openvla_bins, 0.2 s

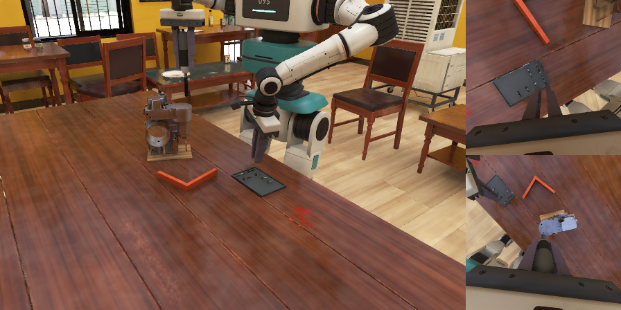R -154 -292 1152, -1 90 43, -98 -10 19, 30. L 74 4 1099, -7 76 65, -33 -63 70, 14. Base. Camera 553, 1 -90 -44

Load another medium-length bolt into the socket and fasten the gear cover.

128 128 128 128 128 128 0 140 143 122 110 118 93 34 128 128 128
